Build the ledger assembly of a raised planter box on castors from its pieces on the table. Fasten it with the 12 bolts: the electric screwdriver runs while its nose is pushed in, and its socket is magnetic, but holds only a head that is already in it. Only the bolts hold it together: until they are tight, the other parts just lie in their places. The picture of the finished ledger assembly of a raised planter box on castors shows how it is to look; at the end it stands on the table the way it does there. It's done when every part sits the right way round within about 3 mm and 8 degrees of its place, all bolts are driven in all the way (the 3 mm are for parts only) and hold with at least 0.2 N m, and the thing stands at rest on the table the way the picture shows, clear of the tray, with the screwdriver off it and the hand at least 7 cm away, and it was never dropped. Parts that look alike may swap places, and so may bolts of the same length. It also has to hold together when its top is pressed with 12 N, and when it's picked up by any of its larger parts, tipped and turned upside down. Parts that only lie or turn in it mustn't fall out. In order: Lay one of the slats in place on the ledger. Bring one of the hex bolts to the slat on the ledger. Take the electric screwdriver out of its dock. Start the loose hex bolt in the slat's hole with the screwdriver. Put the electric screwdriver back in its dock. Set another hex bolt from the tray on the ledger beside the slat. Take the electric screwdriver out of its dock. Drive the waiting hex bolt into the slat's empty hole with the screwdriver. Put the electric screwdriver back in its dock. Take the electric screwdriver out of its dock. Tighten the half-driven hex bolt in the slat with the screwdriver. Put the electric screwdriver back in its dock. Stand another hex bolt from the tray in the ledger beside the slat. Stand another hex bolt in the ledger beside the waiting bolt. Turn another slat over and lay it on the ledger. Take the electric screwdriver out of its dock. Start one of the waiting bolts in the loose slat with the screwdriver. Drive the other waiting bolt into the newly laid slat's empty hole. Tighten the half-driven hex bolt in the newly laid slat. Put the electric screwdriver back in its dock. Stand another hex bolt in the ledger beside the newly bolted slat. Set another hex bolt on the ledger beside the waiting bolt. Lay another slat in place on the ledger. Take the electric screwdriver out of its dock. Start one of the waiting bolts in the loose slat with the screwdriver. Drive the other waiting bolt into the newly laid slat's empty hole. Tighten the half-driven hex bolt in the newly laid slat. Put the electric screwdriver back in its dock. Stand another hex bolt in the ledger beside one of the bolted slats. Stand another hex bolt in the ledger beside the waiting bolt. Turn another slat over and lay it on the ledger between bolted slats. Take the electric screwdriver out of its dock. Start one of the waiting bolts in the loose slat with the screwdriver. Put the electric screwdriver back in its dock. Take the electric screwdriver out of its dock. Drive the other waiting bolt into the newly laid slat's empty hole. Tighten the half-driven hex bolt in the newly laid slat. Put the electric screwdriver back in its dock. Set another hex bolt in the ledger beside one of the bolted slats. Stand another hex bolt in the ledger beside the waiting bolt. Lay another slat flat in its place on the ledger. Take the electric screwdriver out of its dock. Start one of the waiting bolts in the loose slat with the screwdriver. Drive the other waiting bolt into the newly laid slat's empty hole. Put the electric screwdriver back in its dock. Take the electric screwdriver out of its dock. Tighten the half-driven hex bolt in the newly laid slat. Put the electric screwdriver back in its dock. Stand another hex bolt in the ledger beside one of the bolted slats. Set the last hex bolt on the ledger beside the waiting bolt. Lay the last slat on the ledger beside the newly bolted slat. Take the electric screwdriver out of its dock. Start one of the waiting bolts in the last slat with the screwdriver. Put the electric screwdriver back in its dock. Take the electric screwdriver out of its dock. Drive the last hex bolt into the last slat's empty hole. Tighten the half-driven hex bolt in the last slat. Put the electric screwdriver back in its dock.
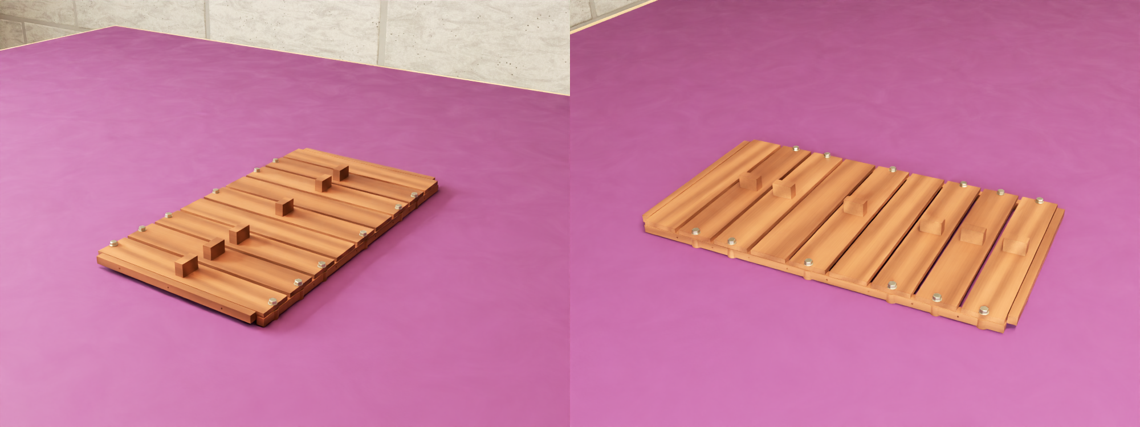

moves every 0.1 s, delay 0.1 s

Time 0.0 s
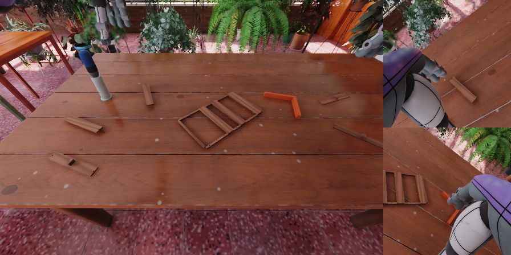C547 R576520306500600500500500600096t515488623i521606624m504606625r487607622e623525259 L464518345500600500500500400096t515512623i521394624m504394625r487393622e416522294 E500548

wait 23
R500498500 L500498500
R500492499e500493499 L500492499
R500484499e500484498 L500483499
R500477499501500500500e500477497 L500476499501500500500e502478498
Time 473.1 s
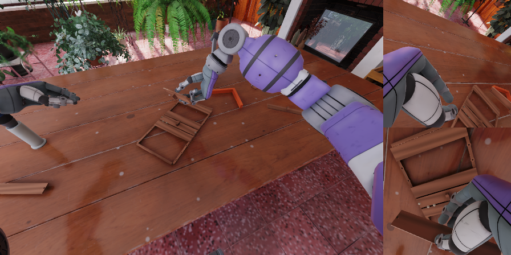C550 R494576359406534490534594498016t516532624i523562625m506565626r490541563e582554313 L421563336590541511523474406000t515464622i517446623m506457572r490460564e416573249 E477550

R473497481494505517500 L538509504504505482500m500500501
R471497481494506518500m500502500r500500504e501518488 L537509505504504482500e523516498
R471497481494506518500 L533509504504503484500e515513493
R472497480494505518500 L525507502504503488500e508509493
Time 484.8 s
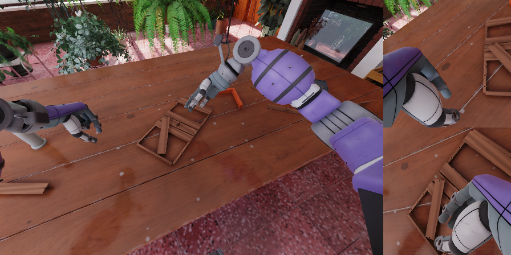C550 R502578346436540434479574564020t515530624i523564626m506564625r490540566e587559307 L434581320520598499500499400010t515471625i515436625m506457574r490460566e403570234 E477550

R511499504515489495500 L499503495501502511500
R511500503515489495500 L500502498500501507500
R512500503514489496500
R512501503515489496500
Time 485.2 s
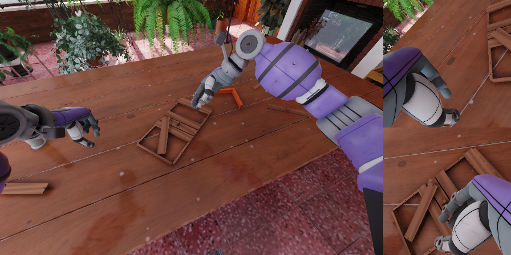C550 R508579348452560436471558576020t515530624i523564626m506564625r490540566e589556307 L433583317500600500497500400010t515471625i515436625m506457574r490460566e403569233 E477550

R512500503515489496500
R512501502515489495500
R512501502514490496500
R512501502515489496500
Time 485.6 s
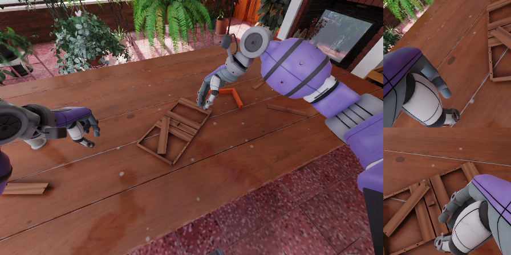C550 R513579349465574443462544581020t515530624i523564626m506564625r490540566e593554306 L433583317500600500497500400010t515471625i515436625m506457574r490460566e403569233 E477550

R512501502515489496500
R512501501514489496500
R512501501514489495500
R512501501515490496500
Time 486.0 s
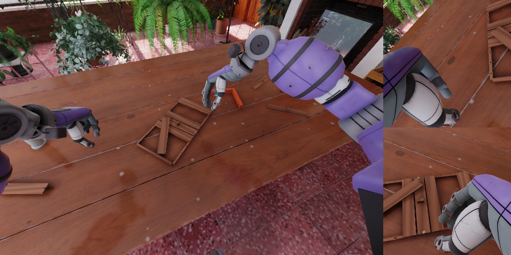C550 R520581351480589459449527582020t515530624i523564626m506564625r490540566e597551304 L433583317500600500497500400010t515471625i515436625m506457574r490460566e403569233 E477550

R512501502515490496500
R512501502515489496500
R512502502514489496500
R512502501514489496500
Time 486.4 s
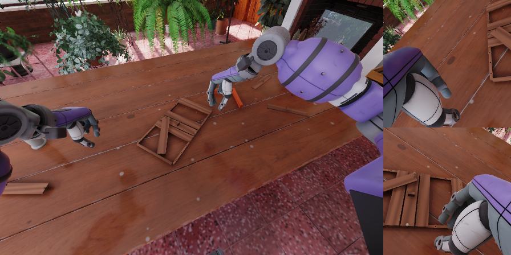C550 R525581352491597477438512578020t515530624i523564626m506564625r490540566e603549300 L433583317500600500497500400010t515471625i515436625m506457574r490460566e403569233 E477550

R511501501514490496500
R509501501512491496500
R507501501509494497500
R504501501505497499500
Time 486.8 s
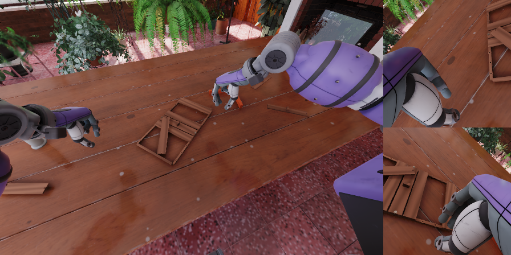C550 R530582354499600496427502569020t515530624i523564626m506564625r490540566e608545296 L433583317500600500497500400010t515471625i515436625m506457574r490460566e403569233 E477550

R502501500
hold
hold
hold
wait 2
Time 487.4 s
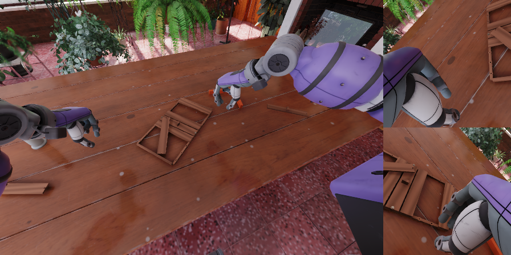C550 R531582354500600501426499567020t515530624i523564626m506564625r490540566e610544294 L433583317500600500497500400010t515471625i515436625m506457574r490460566e403569233 E477550

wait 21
R500499500500499500500t500499500i500501500m500501500
R497494500
R493490500500498500500t500497500i500502500m500502500
R480498496500493500500t500493500i500506500m500507500e488508511
R469510492500488500500t500497500i500502500m500502500
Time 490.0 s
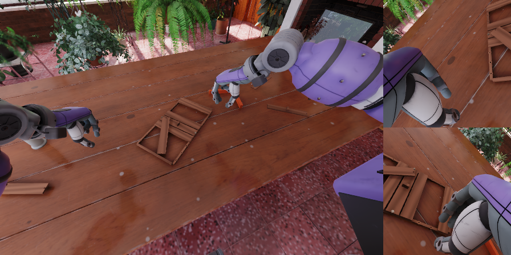C550 R529580354500600501424499565023t515528624i523566626m506566625r490540566e609544296 L433583317500600500497500400010t515471625i515436625m506457574r490460566e403569233 E477550

R462515490500486500500t500494500i500506500m500506500
R461516489500485500500t500492500i500508500m500508500
R460517489500485500500
R460518489500485500500
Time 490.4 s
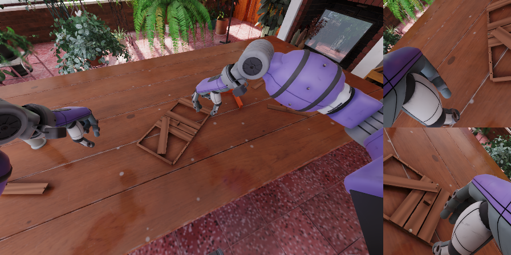C550 R513586349500600500412500547040t515519624i523574626m506575625r490540566e599552302 L433583317500600500497500400010t515471625i515436625m506457574r490460566e403569233 E477550

R460519490500484500500
R460519491500484500500
R460519492500485500500
R460518492500485500500
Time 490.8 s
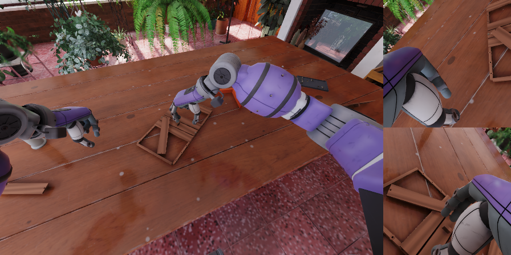C550 R496594345500600500403500525046t515517624i523577626m506577625r490540566e585561307 L433583317500600500497500400010t515471625i515436625m506457574r490460566e403569233 E477550

R463516492500486500500
R466514491500487500500
R473511493500490501500
R480508495501493501500
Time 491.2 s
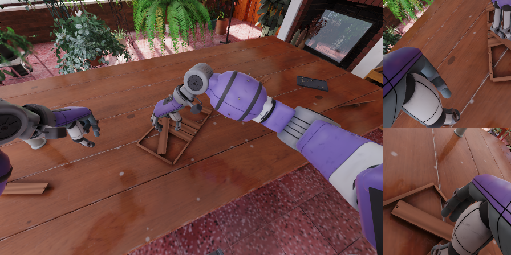C550 R480601341501600500400501505046t515517624i523577626m506578625r490540566e571565311 L433583317500600500497500400010t515471625i515436625m506457574r490460566e403569233 E477550

R490504497501496500500
hold
hold
hold
hold
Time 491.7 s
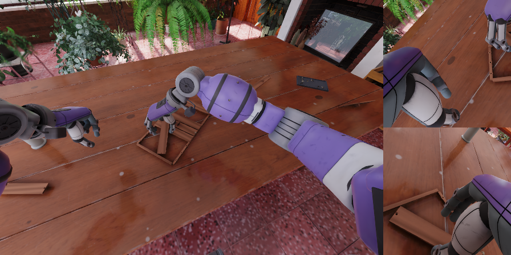C550 R477603340500600500400500500046t515517624i523577626m506578625r490540566e566567311 L433583317500600500497500400010t515471625i515436625m506457574r490460566e403569233 E477550

hold
R500503500
R500507501
R500510501
R500510501500499501500
R500508501
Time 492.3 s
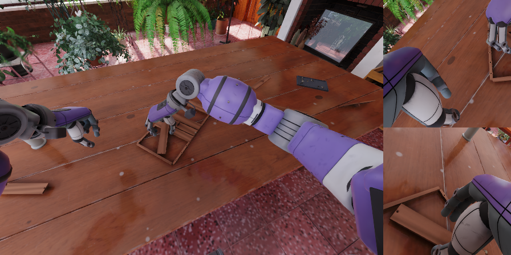C550 R477605341500600500400500500046t515517624i523577626m506578625r490540566e566567311 L433583317500600500497500400010t515471625i515436625m506457574r490460566e403569233 E477550

hold
hold
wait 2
R500501500
R500503500
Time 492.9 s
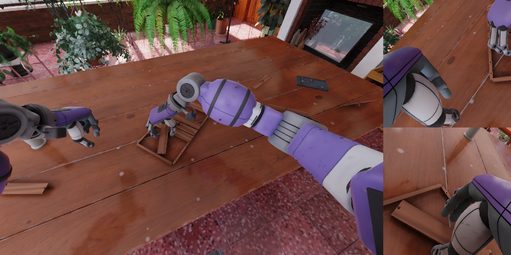C550 R477607341499600500400499499046t515517624i523577626m506578625r490540566e566568310 L433583317500600500497500400010t515471625i515436625m506457574r490460566e403569233 E477550

R499505500
R499505500
R500505501
R500505501
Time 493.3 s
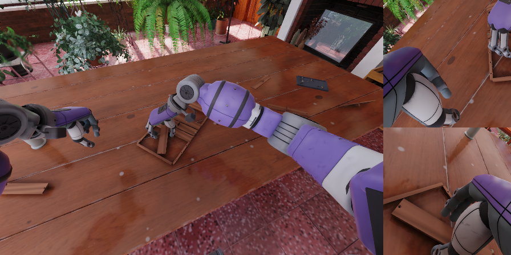C550 R476609341499600500400499499046t515517624i523577626m506578625r490540566e565569310 L433583317500600500497500400010t515471625i515436625m506457574r490460566e403569233 E477550

R500506500
R500506500
R500506500
R500505500
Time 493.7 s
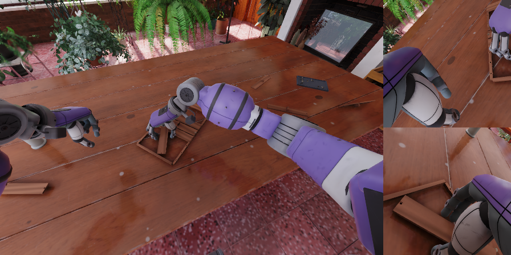C550 R476611341499600500400499499046t515517624i523577626m506578625r490540566e565570309 L433583317500600500497500400010t515471625i515436625m506457574r490460566e403569233 E477550

R500500500
hold
hold
hold
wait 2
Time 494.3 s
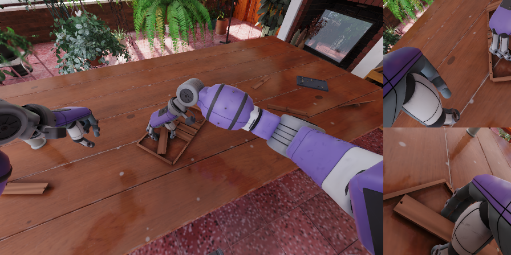C550 R476612341500600500400500499046t515516624i523577626m506578625r490540566e565570309 L433583317500600500497500400010t515471625i515436625m506457574r490460566e403569233 E477550

hold
R501500500t501501500i500499500m500499500
R501499499499501499500
R501498499t500505500i500495500m500495500
Rt500502500i500499500m500499500
Rt500507499i500497499m500498499r500500499
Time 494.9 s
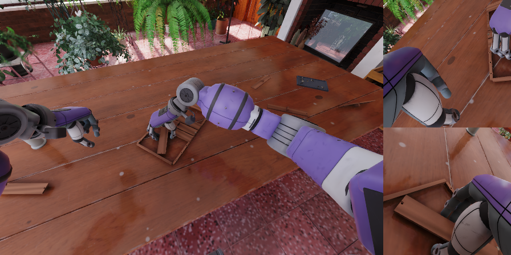C550 R477611341500600500400500500042t515518624i523575626m506576625r490540566e565570309 L433583317500600500497500400010t515471625i515436625m506457574r490460566e403569233 E477550

Rt501512498i500494499m500496499r500500497
Rt500511498i500494499
Rt500510498i500494499m500494499r500500497
Rt500508498i499495499m500495499r500500497
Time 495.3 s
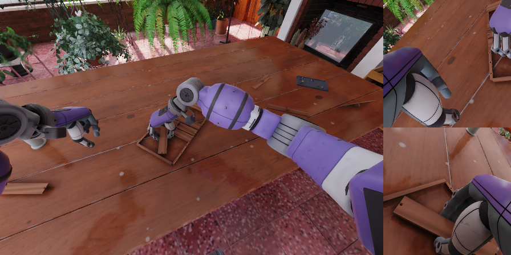C550 R477611341500600499400500500028t516528623i524570625m506572624r490540564e565570309 L433583317500600500497500400010t515471625i515436625m506457574r490460566e403569233 E477550

Rt501509498i499494499m500495499
Ri499494499m500495499r500500497
Rt501510498r500501497
Ri500494499
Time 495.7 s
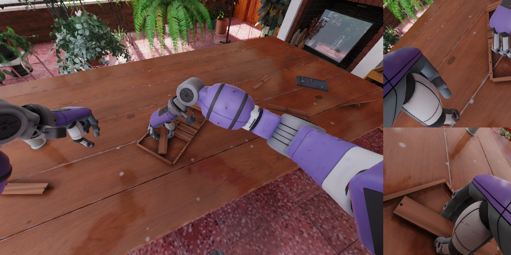C550 R477611341500600499400500500026t515528623i523569625m506570624r490540560e565570309 L433583317500600500497500400010t515471625i515436625m506457574r490460566e403569233 E477550

Rr500501498
Rt501511497i500493499m500495499r500501498
hold
Rm499495499r500501499
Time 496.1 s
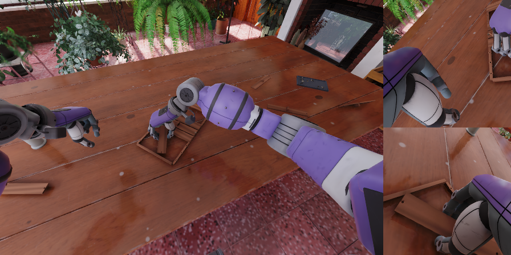C550 R477611341500600499400500500017t516534622i523565624m507567624r490542557e565570309 L433583317500600500497500400010t515471625i515436625m506457574r490460566e403569233 E477550

Rt500504500i499497500m500496500r500501499
Rt500503500
Ri500497500m500497500
Rt500504499i500496499m500497499
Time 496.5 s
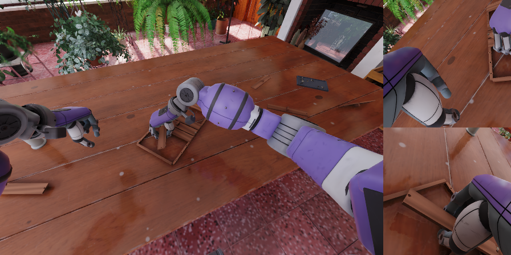C550 R477611341500600499400500500007t516540621i523561624m506562623r490543556e565570309 L433583317500600500497500400010t515471625i515436625m506457574r490460566e403569233 E477550

R500499500
R500497500t500501500i500498500m500498500
R500493500t500497502i500501501m500500501
R499489501t499495502i500502501m500501501
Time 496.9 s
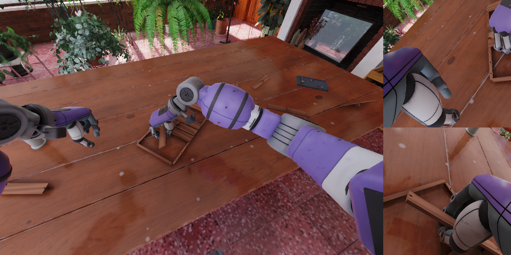C550 R477611341500600499400500500001t516543621i523558624m506559623r490543556e565569309 L433583317500600500497500400010t515471625i515436625m506457574r490460566e403569233 E477550

R499487501t499494502i500503501m500501501r500499501
R500486500t499495501m500502501r500499503
R500486499t500495501r500499504
R500491499i501502500r500499504
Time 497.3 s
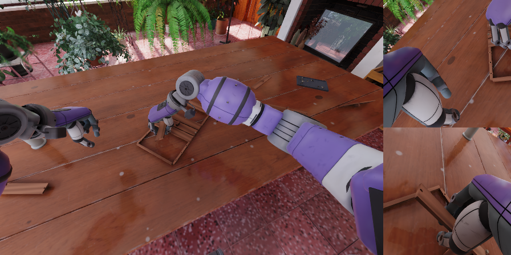C550 R477606341500600500400500500009t515537623i523560625m506561624r490542557e565568311 L433583317500600500497500400010t515471625i515436625m506457574r490460566e403569233 E477550

Rt500497501r500499503
Rr500499503
Rm500501501
Rt500499500r500500502
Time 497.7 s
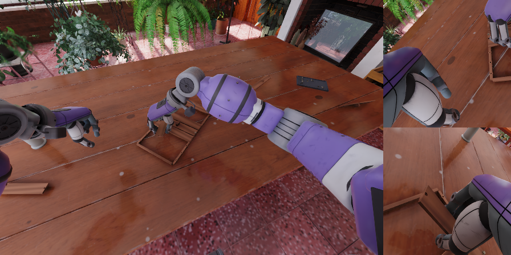C550 R477603341500600500400500500015t515532624i524562625m506562625r490541562e565567311 L433583317500600500497500400010t515471625i515436625m506457574r490460566e403569233 E477550

Rr500500502
hold
hold
hold
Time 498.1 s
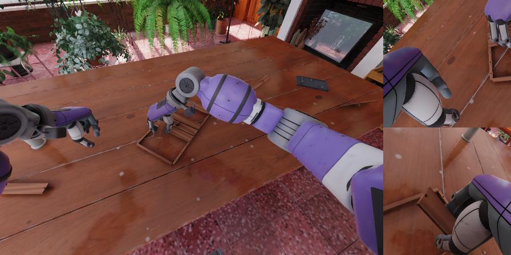C550 R477603341500600499400500500016t515532624i524562625m506563625r490541564e565567311 L433583317500600500497500400010t515471625i515436625m506457574r490460566e403569233 E477550

hold
Rt500501500
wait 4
Rt500499500
hold
hold
hold
Rt500501500
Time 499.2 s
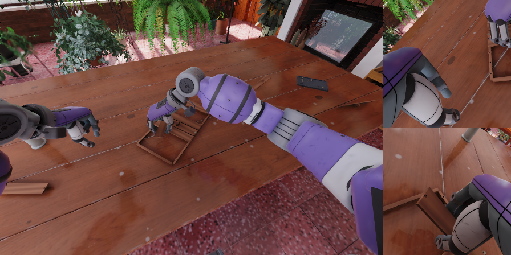C550 R477603341500600499400500500016t515531624i524562625m506563625r490541564e565567311 L433583317500600500497500400010t515471625i515436625m506457574r490460566e403569233 E477550

Rm500499499
Rt500502500r500500499
Rt500501500
hold
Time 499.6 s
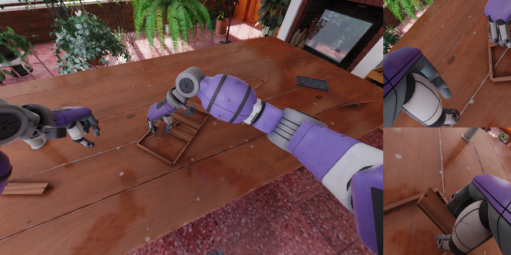C550 R477603341500600499400500500015t515532624i524562625m506562625r490541564e565567311 L433583317500600500497500400010t515471625i515436625m506457574r490460566e403569233 E477550

Rm500501500
Rt500499500
Rr500500501
hold
hold
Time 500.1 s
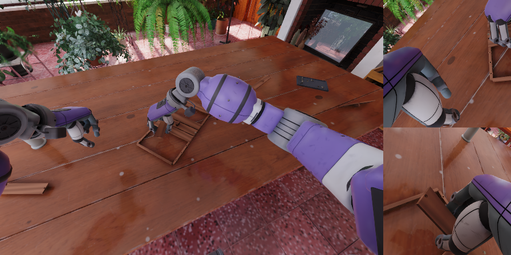C550 R477603341500600499400500500016t515532624i524563625m506563625r490541563e565567311 L433583317500600500497500400010t515471625i515436625m506457574r490460566e403569233 E477550

Rt500502500i500499500m500499500
Rr500500499
Rr500500498
Rt500503499i500498500m500499500
Rt500502500
